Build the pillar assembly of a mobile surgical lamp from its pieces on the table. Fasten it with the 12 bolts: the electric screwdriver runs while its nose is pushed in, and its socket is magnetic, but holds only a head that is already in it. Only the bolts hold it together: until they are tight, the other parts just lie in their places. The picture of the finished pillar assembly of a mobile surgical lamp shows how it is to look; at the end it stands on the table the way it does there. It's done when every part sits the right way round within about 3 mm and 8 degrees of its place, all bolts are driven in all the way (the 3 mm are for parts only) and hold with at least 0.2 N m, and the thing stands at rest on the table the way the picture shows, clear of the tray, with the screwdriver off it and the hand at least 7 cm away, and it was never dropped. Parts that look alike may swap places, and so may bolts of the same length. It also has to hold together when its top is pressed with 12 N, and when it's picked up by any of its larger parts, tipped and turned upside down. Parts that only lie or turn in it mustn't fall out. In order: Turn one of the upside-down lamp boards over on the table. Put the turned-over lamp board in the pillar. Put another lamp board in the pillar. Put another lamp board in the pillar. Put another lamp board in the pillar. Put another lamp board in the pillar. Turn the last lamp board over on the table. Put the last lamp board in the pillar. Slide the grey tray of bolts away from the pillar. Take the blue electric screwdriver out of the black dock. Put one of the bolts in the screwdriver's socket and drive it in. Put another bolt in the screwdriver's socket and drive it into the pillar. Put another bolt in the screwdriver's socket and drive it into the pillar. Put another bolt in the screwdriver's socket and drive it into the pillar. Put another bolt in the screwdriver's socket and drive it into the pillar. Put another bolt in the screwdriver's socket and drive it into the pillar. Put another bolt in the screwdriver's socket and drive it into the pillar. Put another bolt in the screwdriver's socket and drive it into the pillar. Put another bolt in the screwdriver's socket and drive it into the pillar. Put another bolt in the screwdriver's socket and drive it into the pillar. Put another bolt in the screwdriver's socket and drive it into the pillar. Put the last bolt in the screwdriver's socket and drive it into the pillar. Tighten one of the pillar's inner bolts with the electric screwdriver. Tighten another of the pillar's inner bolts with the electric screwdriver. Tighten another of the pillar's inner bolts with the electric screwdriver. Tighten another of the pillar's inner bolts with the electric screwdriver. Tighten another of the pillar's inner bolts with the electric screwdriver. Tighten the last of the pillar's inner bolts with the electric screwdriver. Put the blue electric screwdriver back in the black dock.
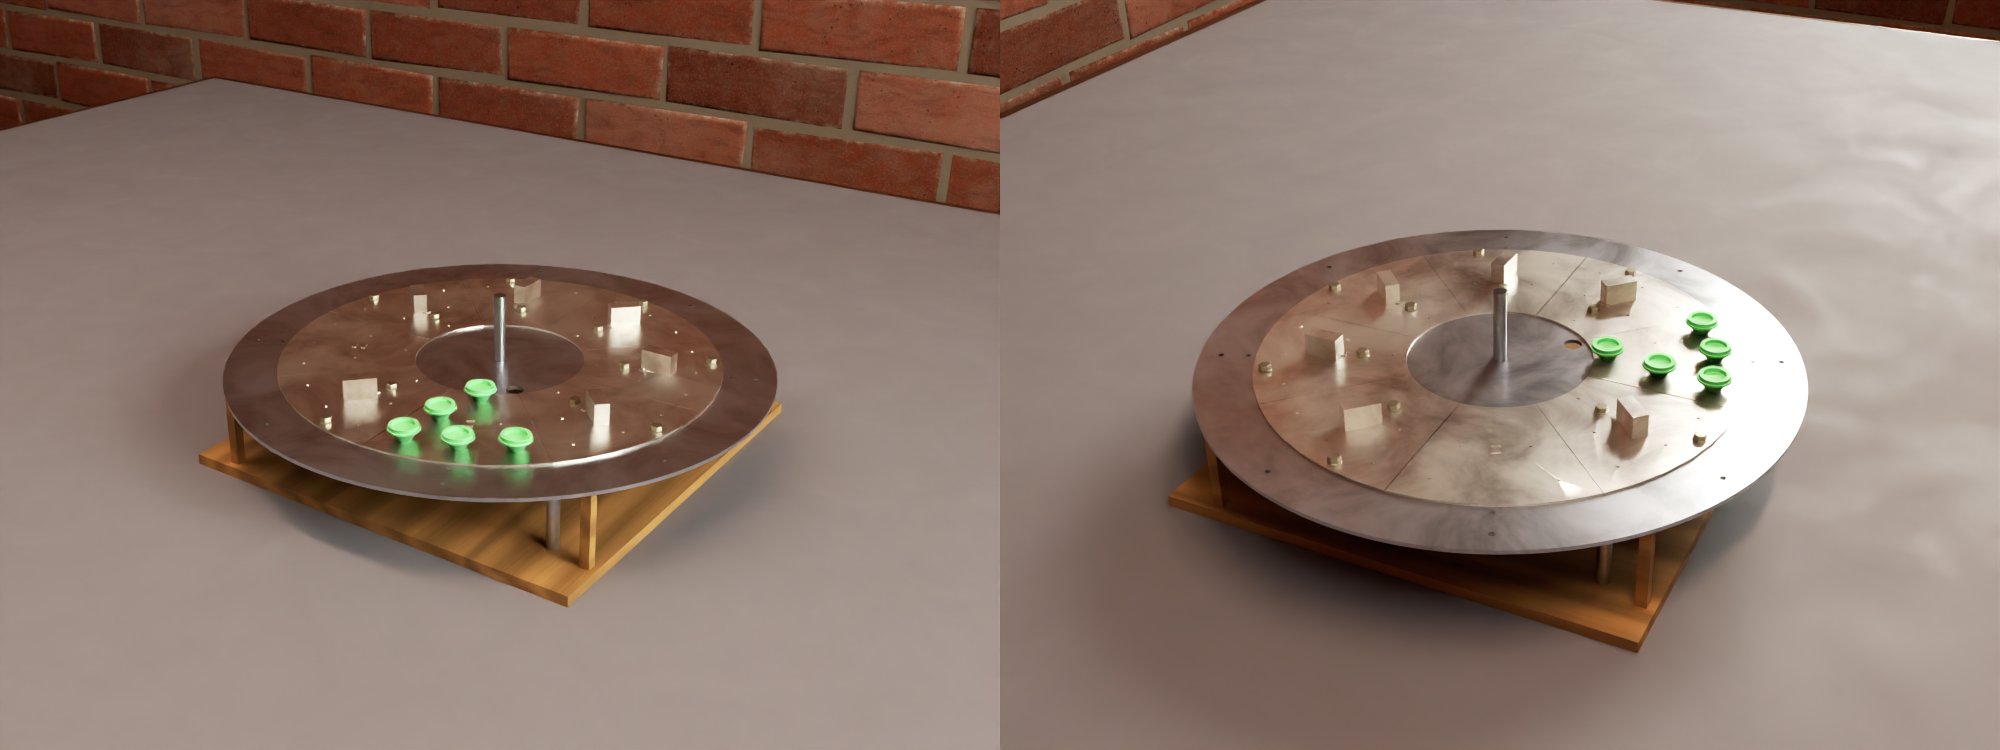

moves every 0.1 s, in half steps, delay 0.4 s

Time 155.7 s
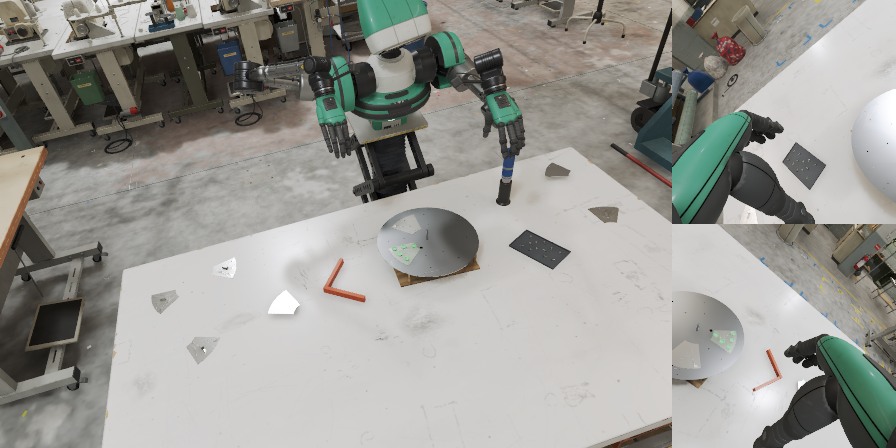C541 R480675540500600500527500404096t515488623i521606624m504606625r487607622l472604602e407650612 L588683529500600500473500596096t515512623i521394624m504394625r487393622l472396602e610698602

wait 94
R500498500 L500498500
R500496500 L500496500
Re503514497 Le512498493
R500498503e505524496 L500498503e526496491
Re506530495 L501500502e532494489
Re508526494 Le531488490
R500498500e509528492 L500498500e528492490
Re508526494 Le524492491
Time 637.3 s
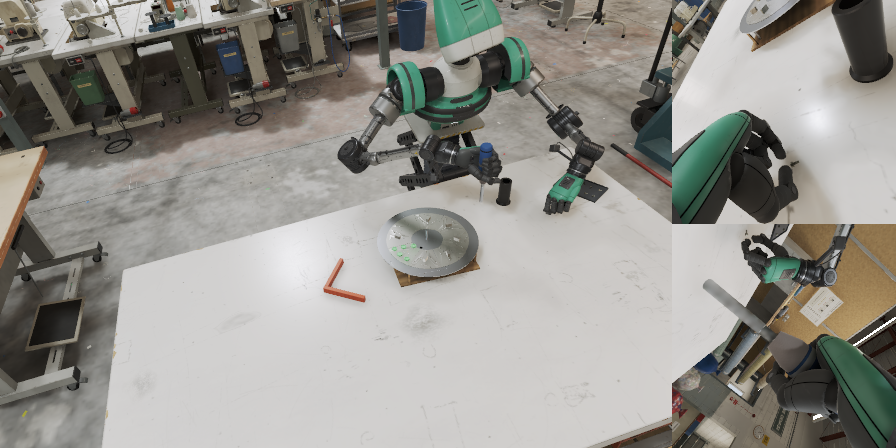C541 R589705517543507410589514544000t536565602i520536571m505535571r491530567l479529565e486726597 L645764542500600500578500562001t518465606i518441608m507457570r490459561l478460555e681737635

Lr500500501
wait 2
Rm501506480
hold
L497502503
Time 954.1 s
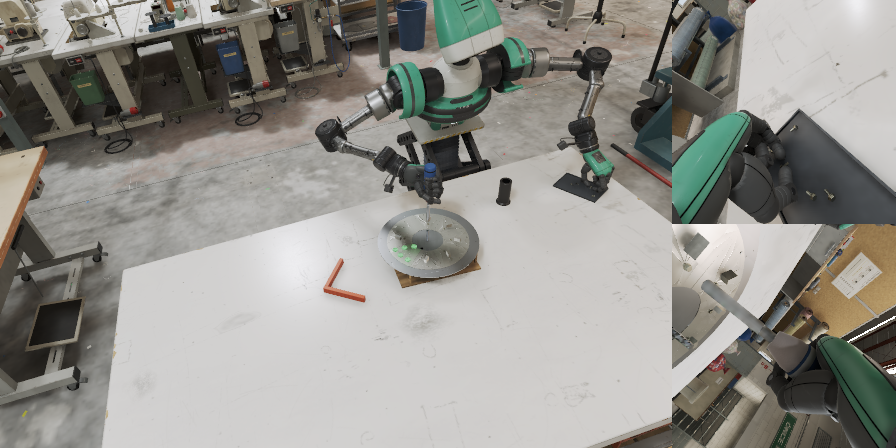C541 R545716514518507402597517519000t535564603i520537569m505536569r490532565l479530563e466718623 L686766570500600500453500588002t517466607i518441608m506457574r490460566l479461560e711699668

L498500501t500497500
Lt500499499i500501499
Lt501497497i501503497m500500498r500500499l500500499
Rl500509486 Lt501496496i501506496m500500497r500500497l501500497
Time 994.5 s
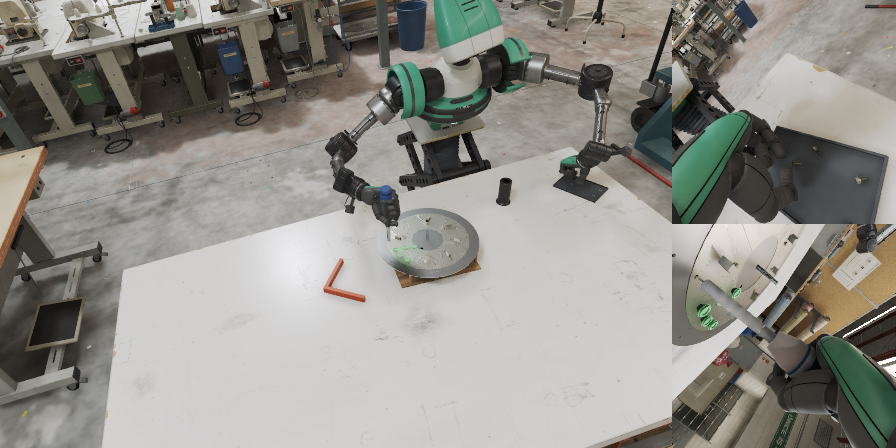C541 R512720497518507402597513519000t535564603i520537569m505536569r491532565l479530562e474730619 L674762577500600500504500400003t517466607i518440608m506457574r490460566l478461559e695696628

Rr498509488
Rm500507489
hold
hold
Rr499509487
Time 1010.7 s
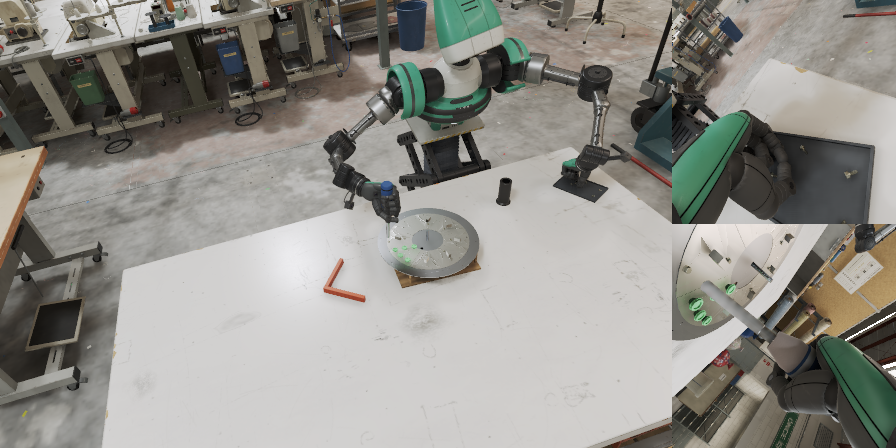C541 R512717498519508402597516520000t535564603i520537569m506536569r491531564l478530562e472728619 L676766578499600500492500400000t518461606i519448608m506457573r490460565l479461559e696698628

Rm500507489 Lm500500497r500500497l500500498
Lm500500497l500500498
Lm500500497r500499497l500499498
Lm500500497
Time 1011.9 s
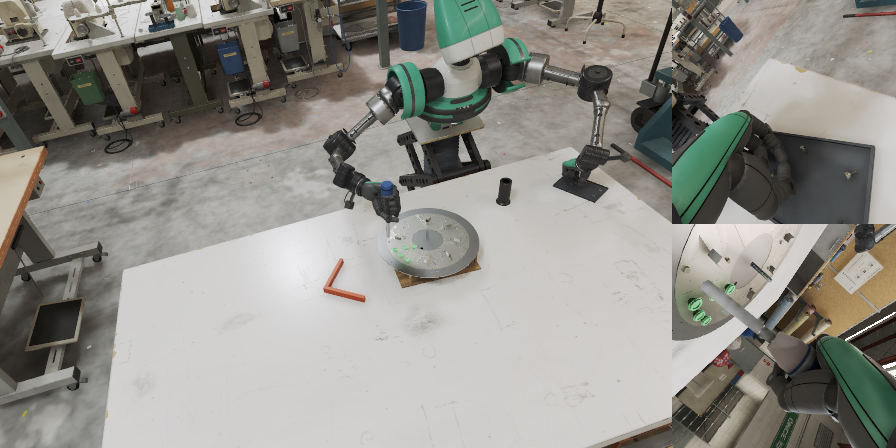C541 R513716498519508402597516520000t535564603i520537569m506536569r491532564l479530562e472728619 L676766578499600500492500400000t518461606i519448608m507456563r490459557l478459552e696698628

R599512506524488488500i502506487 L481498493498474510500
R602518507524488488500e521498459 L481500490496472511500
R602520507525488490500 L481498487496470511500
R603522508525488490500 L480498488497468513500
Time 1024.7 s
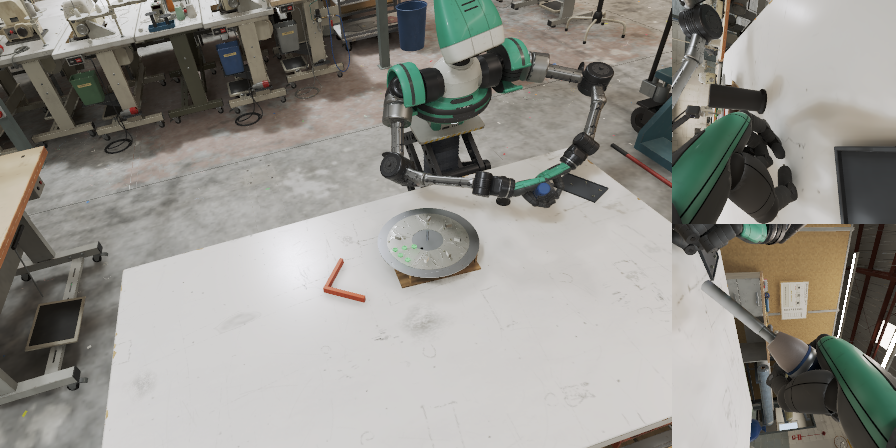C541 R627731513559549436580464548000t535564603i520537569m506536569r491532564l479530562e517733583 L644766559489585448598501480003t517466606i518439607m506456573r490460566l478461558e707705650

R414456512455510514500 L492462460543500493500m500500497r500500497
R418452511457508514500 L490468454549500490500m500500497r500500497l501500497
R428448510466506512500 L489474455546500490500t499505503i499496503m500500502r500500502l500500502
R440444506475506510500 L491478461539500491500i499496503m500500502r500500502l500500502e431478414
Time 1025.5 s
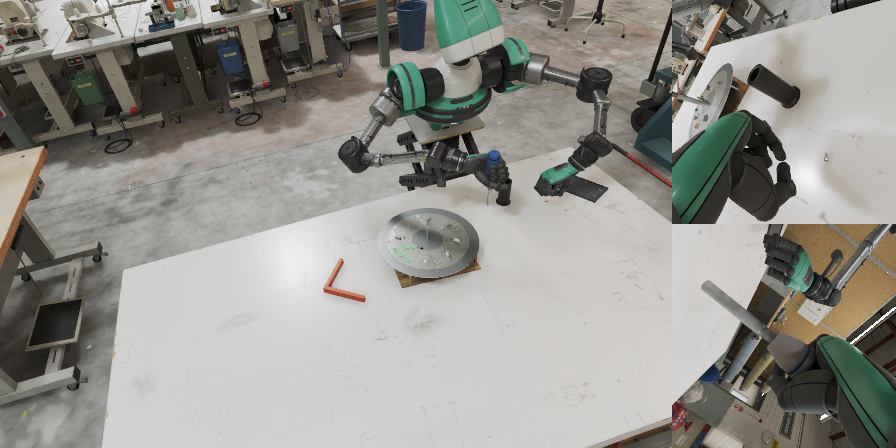C541 R593710517545512411588509546000t535564603i520537569m505536569r491532564l478530562e487723594 L642754549496599487598501480000t517463605i518442607m507456572r490460564l479461557e695699628

R500496500502500499500
hold
Rm501507488
hold
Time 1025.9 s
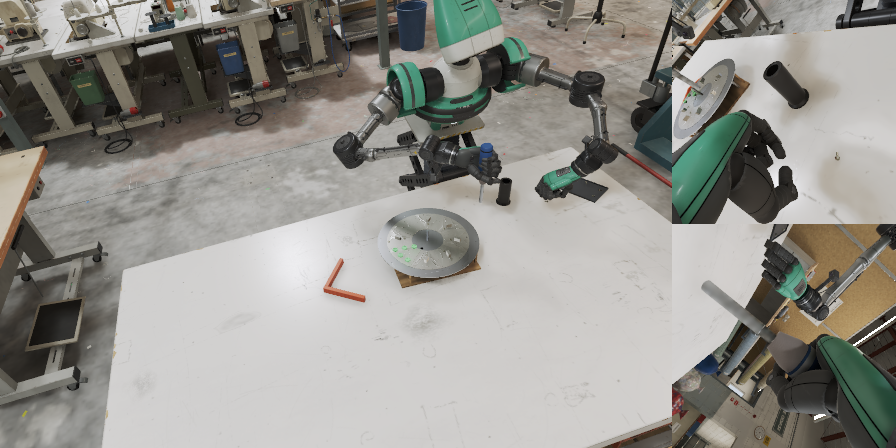C541 R589705517543508410589514544000t535564603i520537569m505536569r491532564l478530562e483719596 L642752545500600501598501480002t518465606i518440608m507456574r490460566l479461560e684696617

hold
hold
hold
hold
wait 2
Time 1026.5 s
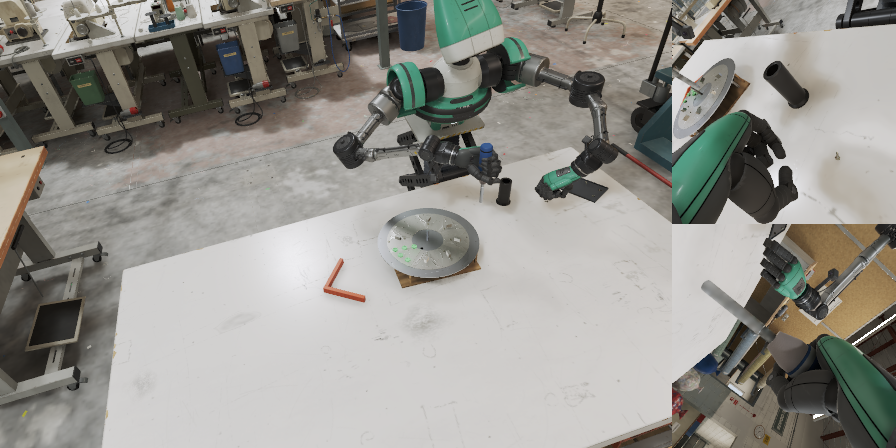C541 R589705516543508410589513544000t535564603i520537569m506536569r491532564l478530562e483720596 L642752545500600500598500480002t518465606i518440608m507456574r490460566l479461560e684696617

Rm500507488
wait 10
Ri500507487
hold
Rm499507488
L501502504500490500500
L504506507500476500500
L507512512500462500500
Rm500507488 L510516518500450500500
L511520522500442500500e554494559
Ri501507487e496494498 L509520524498436501500
L509520524498434501500
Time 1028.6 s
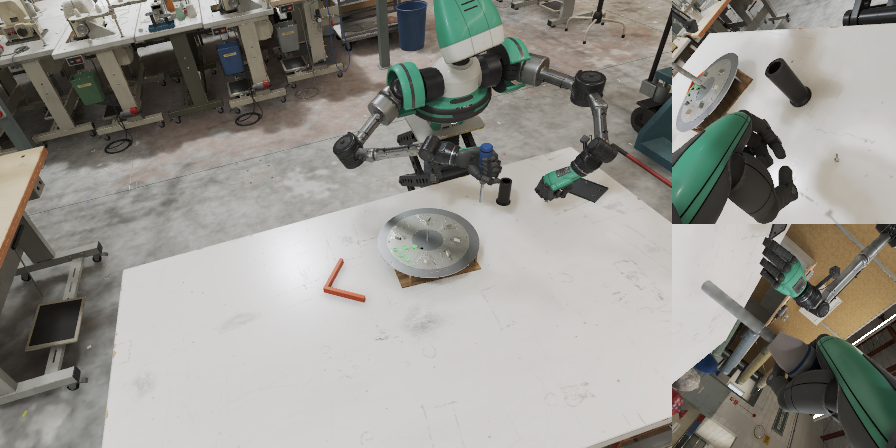C541 R589705516543508410589513544000t535564603i520537569m505536569r491532564l478530562e483720596 L642753546500600501599500488002t518465606i518440608m507456574r490460566l479461560e687696619

Rm501507488 L509518524500434500500
Rl501509487 L511520522500438500500
L508518519500444500500e519476536
L506514516500454500500
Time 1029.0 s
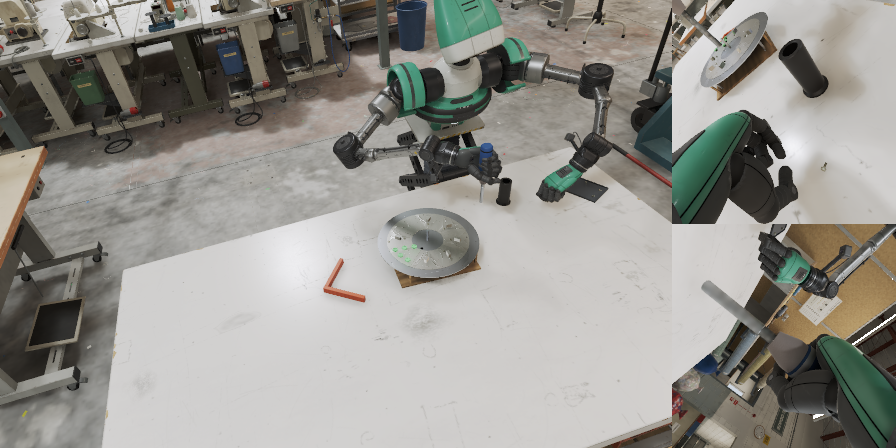C541 R589705516543508410589513544000t535564603i520537569m505536569r491532564l478530562e482719596 L644758551500600500593500535002t518465606i518440608m507456574r490460566l479461560e700695634

L505510512498464501500
L502506509498478501500
L501502504
hold
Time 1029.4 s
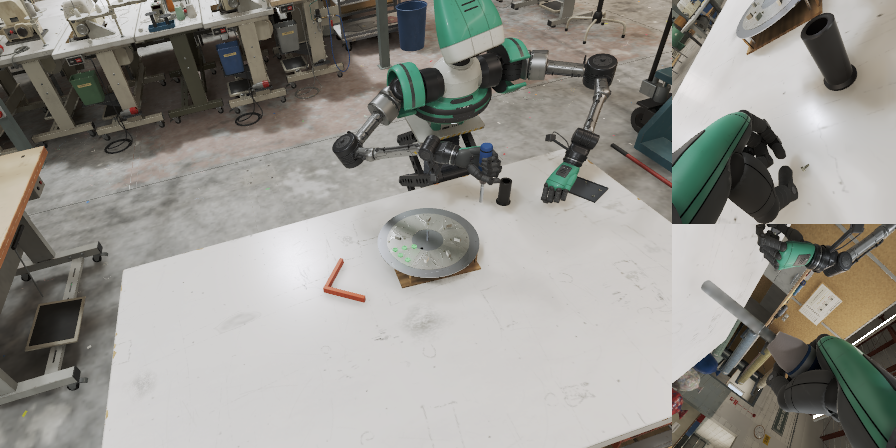C541 R589705517543508410589513544000t535564603i520537569m506536569r491532564l479530562e482719596 L646762554500600501573499569002t518465606i518440608m507456574r490460566l479461560e704692641

L500500500
Rm500507488
hold
Rl500509486
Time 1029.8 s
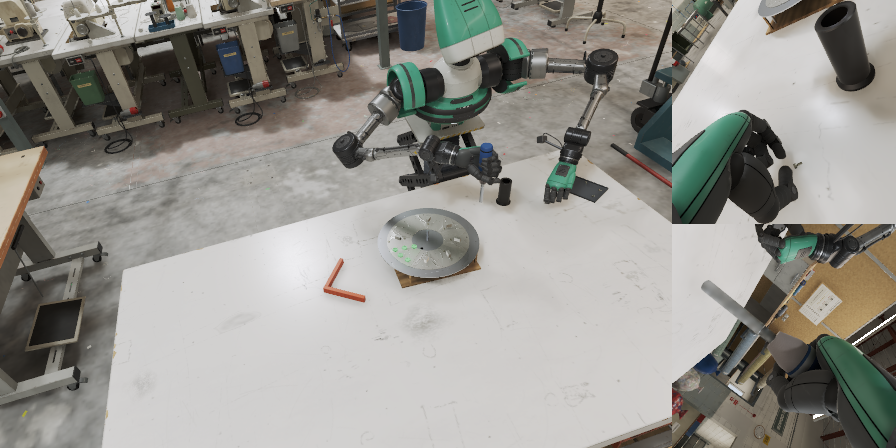C541 R589705517543508410589513544000t535564603i520537569m506536569r491532564l479530562e482719596 L647763556499600500559501580002t518465606i518440608m507456574r490460566l479461560e705691644

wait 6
L494504505
L490508510502502499500
L490512510
L492512506
L495512504
L500510503
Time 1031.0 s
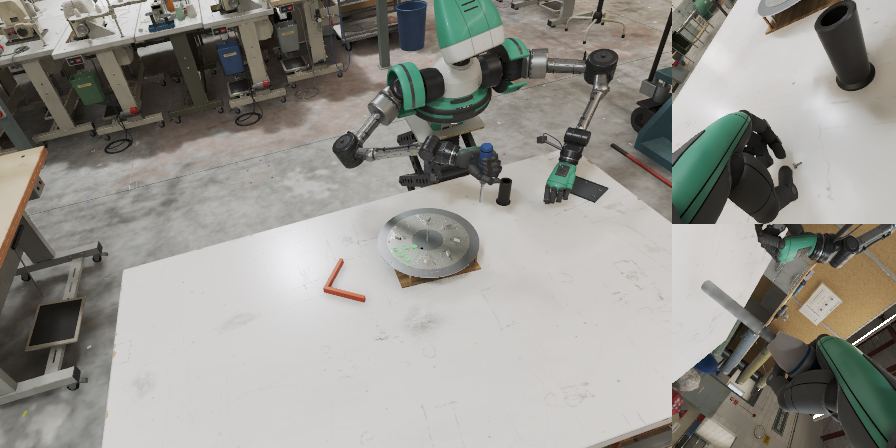C541 R589705516543508410589513544000t535564603i520537569m506536569r491532564l478530562e482719596 L646764557499600500560500580002t518465606i518440608m507456574r490460566l479461560e705691643

hold
Ri501506487
L498500501
hold
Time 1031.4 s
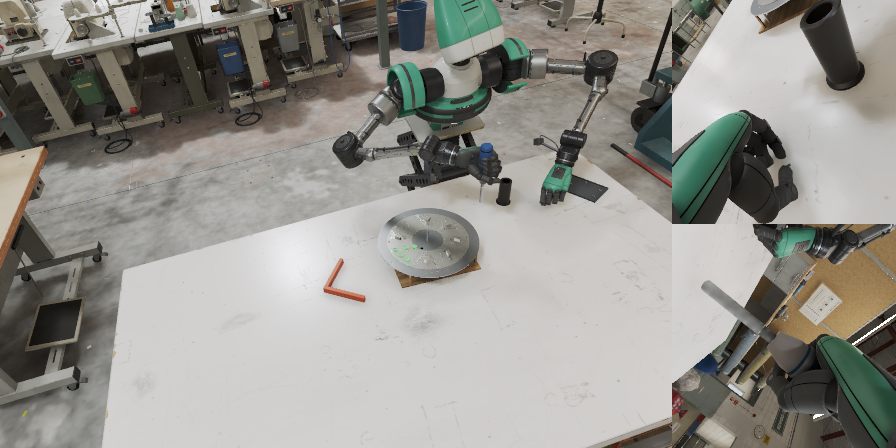C541 R589705516543508410589513544000t535564603i520537569m506536569r491532564l478530562e482719596 L645766558500600501560499580002t518465606i518440608m507456574r490460566l479461560e705692643

hold
hold
Rm499507488
L500502500
hold
Rm500507488
Li499500501
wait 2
Lt500499500i500501501
Lt500496500i501504501
Lt500496500i501505500
Rm501507488 Lt500497500i501505500
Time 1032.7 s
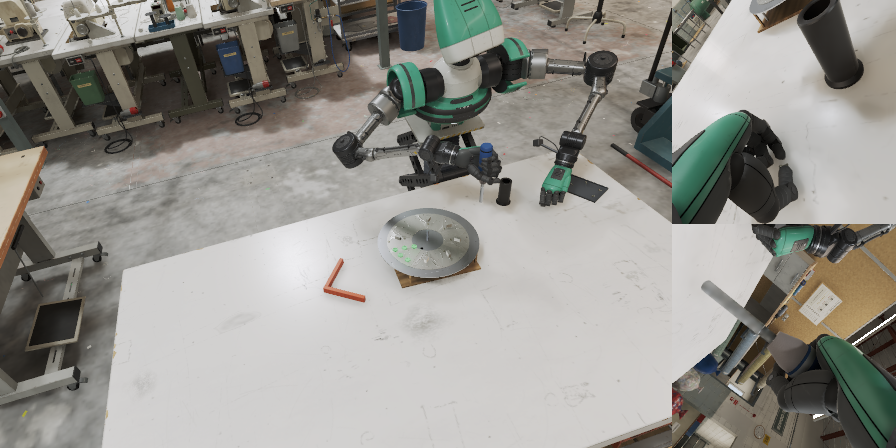C541 R589705517543508410589513544000t535564603i520537569m505536569r491532564l478530562e482719596 L645767558500600500560500580002t518465606i518441607m507456574r490460566l479461560e705692643

Lt500498500i500505500
hold
Lt500497500
Lt500500499i500501499
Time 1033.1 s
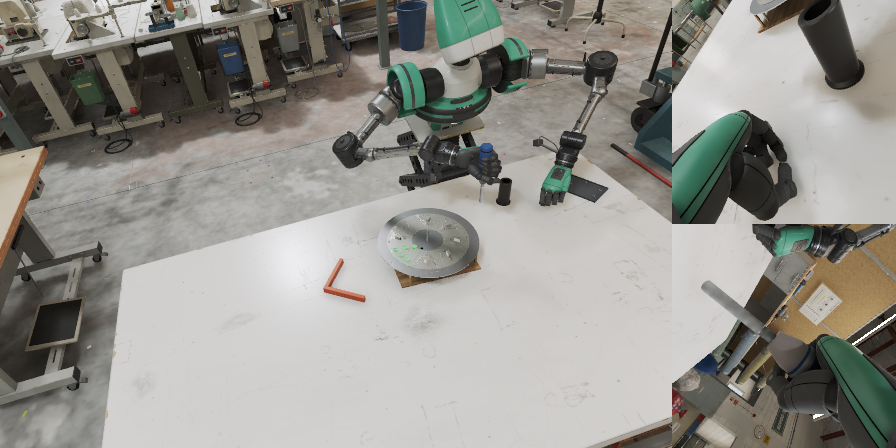C541 R588705516543508410589513544000t535564603i520537569m505536569r491532564l478530562e482719596 L645767558500600500560500580000t518462606i519445608m507456574r490460566l479461560e705692642

Lt500498498i501503498m500500498r500500498l500500498
Rm500507488 Lm500500497r500500497l500500497
Lt500497498i500504498m500500497
Lt500497499m500500497r500500497l500500497
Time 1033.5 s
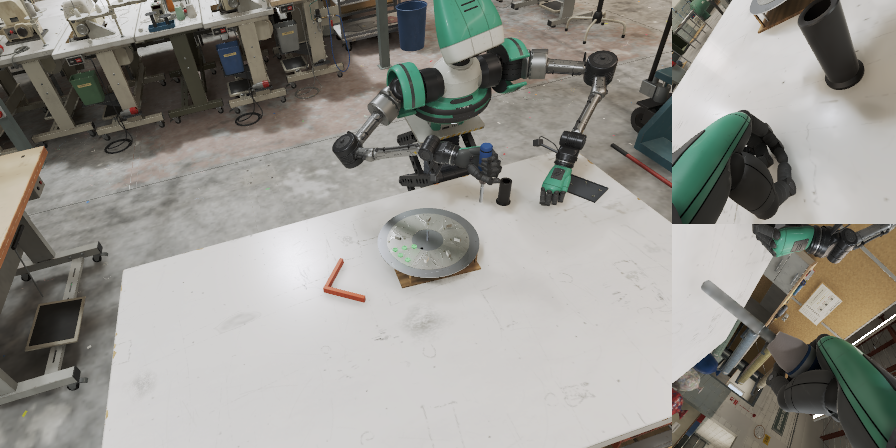C541 R588705517543508410589513544000t535564603i520537569m506536569r491532564l478530562e482719596 L644767558500600500560500580000t518460607i519447608m507456574r490460566l479461560e705692642

Lm500500497l500499498
Lm500500497r500499498
Lr499499498l500499499
hold
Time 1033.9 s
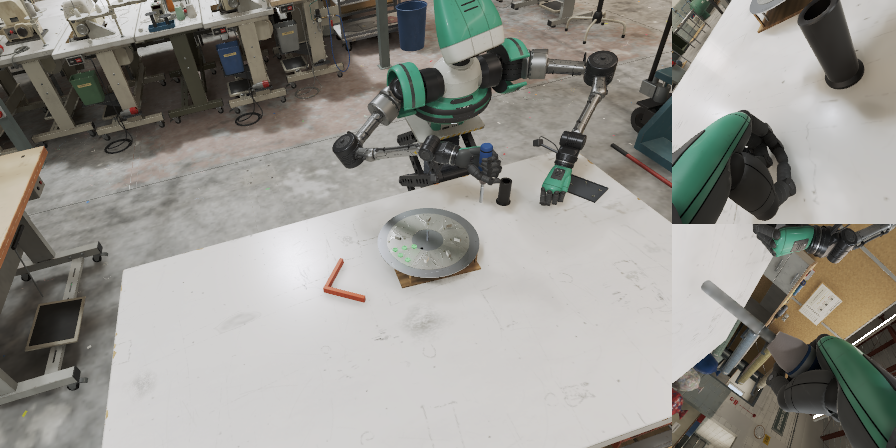C541 R589705517543508410589513544000t535564603i520537569m506536569r491532564l478530562e482719596 L645767558500600500560500580000t518461606i519448607m507456571r490460563l479461557e705692642

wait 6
Rl499509486
hold
hold
Rl500509486
hold
hold
hold
hold
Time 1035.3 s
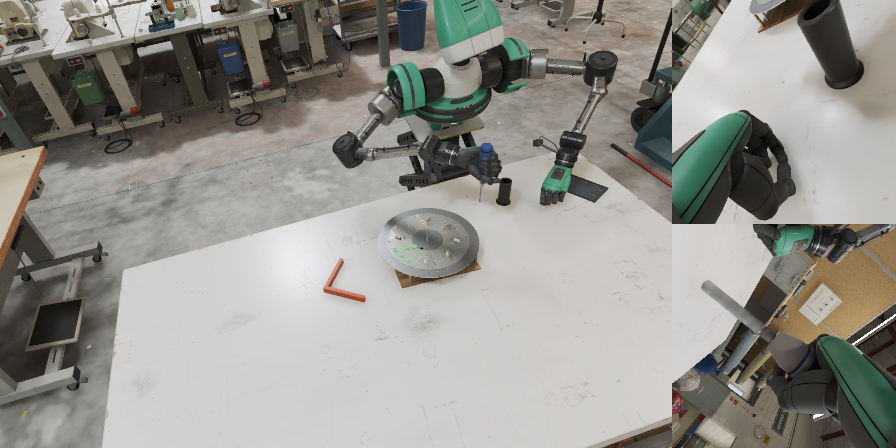C541 R589705517543508410589513544000t535564603i520537569m505536569r491532564l478530562e482719596 L645767558500600500560500580000t518461606i519448607m507456568r490459560l478460555e705692642

Rm499507488
hold
hold
Rm500507488
Ri501507488l501509486 Lt501497499
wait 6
Rm501507488
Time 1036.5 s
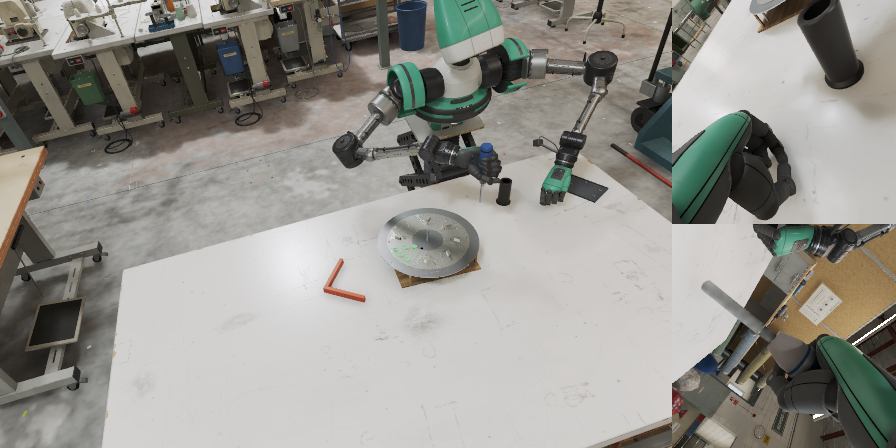C541 R589705517543508410589513544000t535564603i520537569m505536569r491532564l479530562e482719596 L645767558500600500560500580000t518461606i519448607m507456568r490459560l478460555e705692642

hold
R504506499503500500500 L501494502499502498500
R515518496507500499500 L500484500499504498500
R531534490515498496500 L499478496495510497500
R547548485525494492500i500507487 L498484494492520494500i501503498
R562556480535492489500 L496490493488530492500
R572550474542492488500m500507488 L496494493487536490500e498500494
R579546471548492486500l500509486 L496498493484538490500
R581540469550490485500 L495498491483540488500t500496498i500505498m500500499r500499499l501500499
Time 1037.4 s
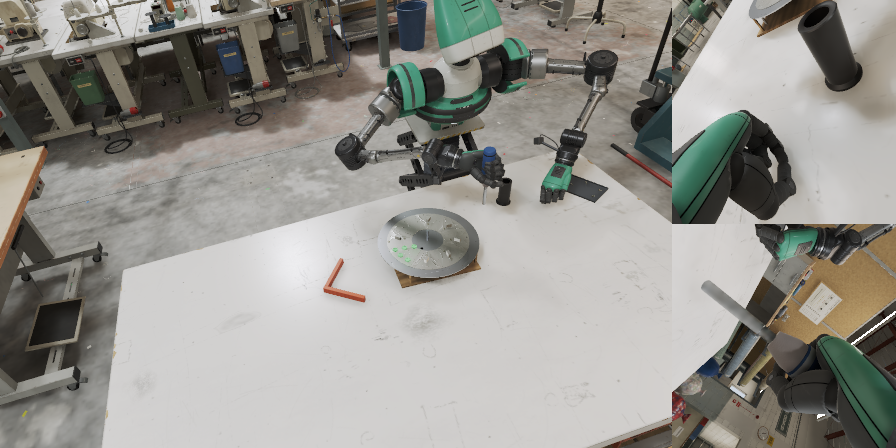C541 R592709515544512411589510545000t535564603i520537569m506536569r491532564l479530562e485722594 L645765557501600499563500577000t518461606i519448608m507456568r490459560l478460555e705691643

R581540469550490485500 L495498491481540490500i500505497m500500498r500499498
R581542469550490485500 L495498491482540491500t500494497i501506497m500499497r500499498l500499498
R582548474545490486500i501507487 L496498493481540493500t501494497r500499498
R583550481541492487500 L499498493481540495500m500499498r500499498l500499498
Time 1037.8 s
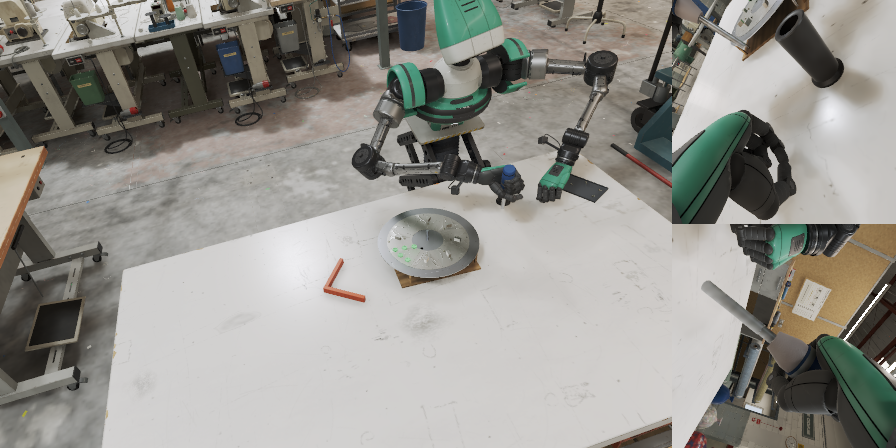C541 R610723509552535422585484550000t535564603i520537569m506536569r491532564l478530562e506730585 L644763555507599486583502556000t518461606i519448608m507456568r490459560l478460554e704692642

R577552496534494490500 L502500493481540495500i501506496r500499498e498514501
R569550511523496494500 L499500493479540497500m500500499
R557544518515498496500 L498498491480538498500
R548544520512500498500 L499502493483536498500
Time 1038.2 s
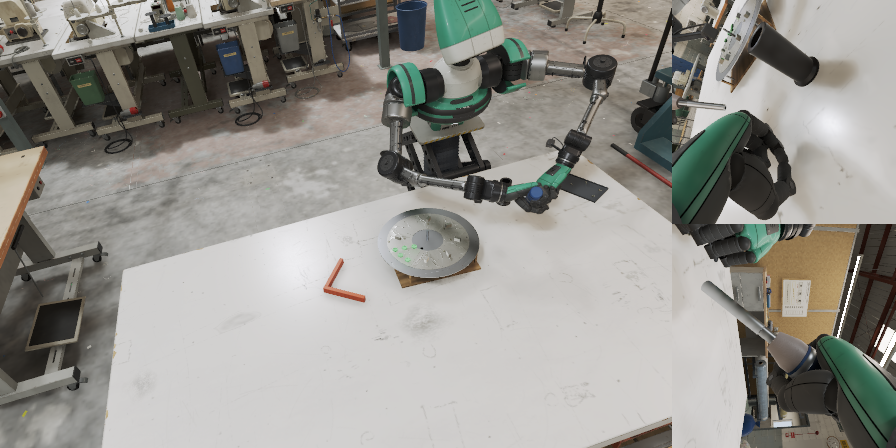C541 R628734504563552442578458546000t535564603i520537569m506536569r491532564l478530562e529731580 L643763552507595470596502529000t518461606i519448608m507455564r490458558l478459552e704696641

R539538522509500498500 L499500493483532498500
R527532527507500499500e510514510 L499502493486528499500
R515524527 L499506496489520499500m500500499
R508518525 L499512498493512498500
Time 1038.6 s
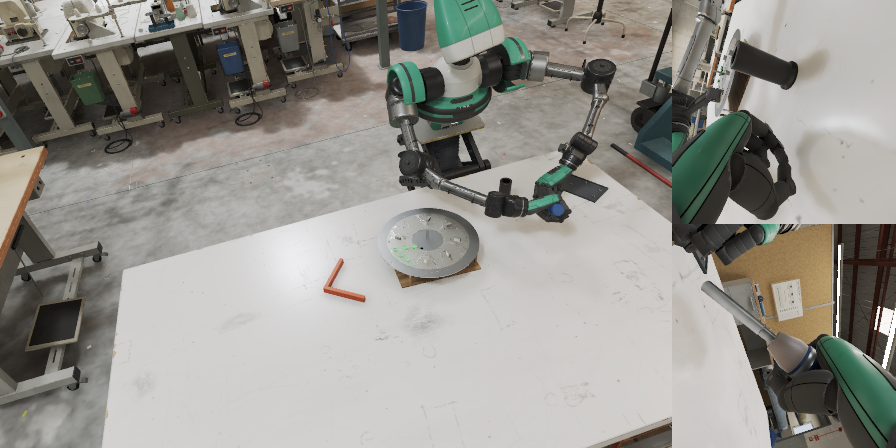C541 R641744506567557453574447541000t535564603i520537569m506536569r491532564l478530562e540731581 L643763550499590457600502504000t518461606i519448608m507455563r490457556l478458551e704699641

R502508519 L500510500
L498506501500502500500
hold
R500498500i502506487 L501498502
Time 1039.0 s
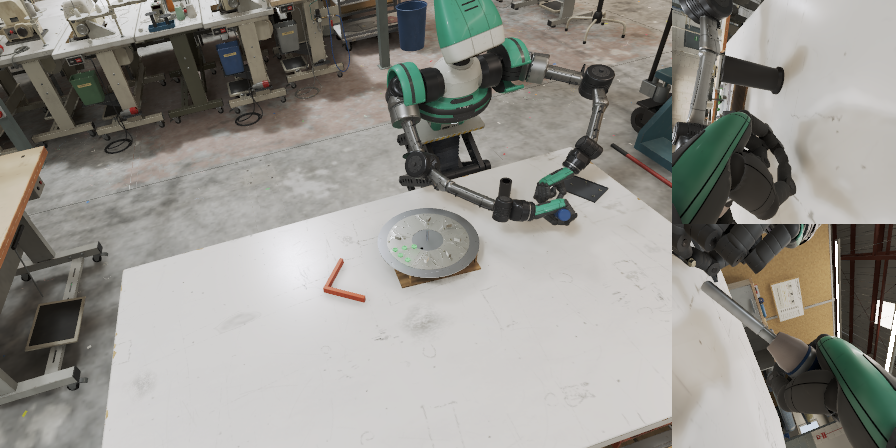C541 R647752511568559456574444539000t535564603i520537569m506536569r491532564l478530562e544734584 L642764548491586449599501483000t518461606i519448608m507455563r490457556l478458551e703703640

L501498502
Rm499507488
hold
hold
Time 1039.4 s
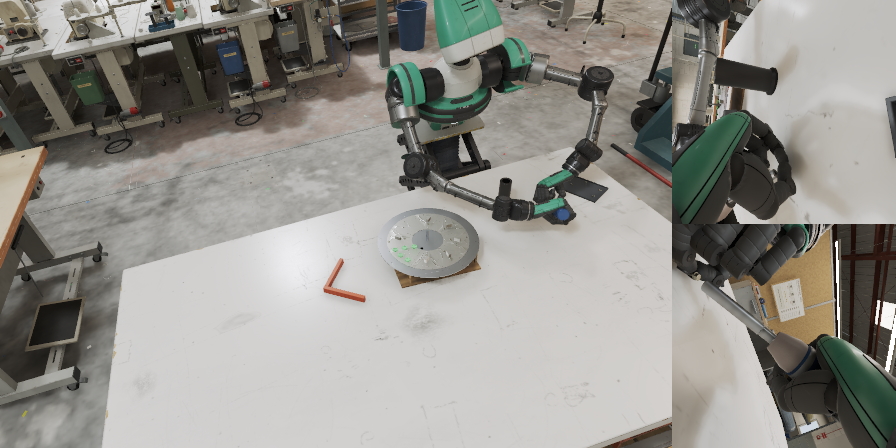C541 R648753513568559455574445539000t535564603i520537569m506536569r491532564l478530562e543736585 L642765548489585448598500480000t518461606i519448608m507455562r490457556l478458551e702704640

L498502501
Ri501507487m500507488 L498504501
L500506500
hold
L501502502
hold
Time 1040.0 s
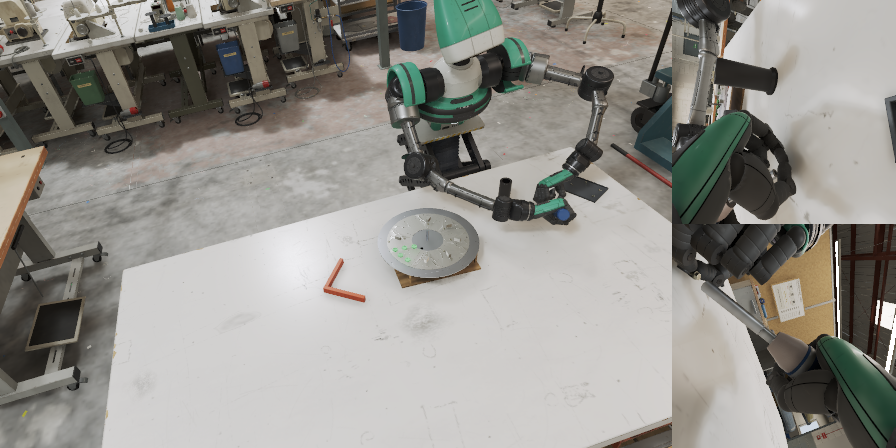C541 R648753513568559456574444539000t535564603i520537569m505536569r491532564l478530562e543736585 L642765548490585448598500481000t518461606i519448608m507455562r490457556l478458551e702704640

hold
Ri500507487m501507488
hold
hold
hold
hold
hold
hold
Ri501506487
hold
Rm500507488r498510490
hold
hold
hold
hold
hold
Rr499510490
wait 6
R498498501
R497500505
R496502508
R498502507r499510490
R499502506
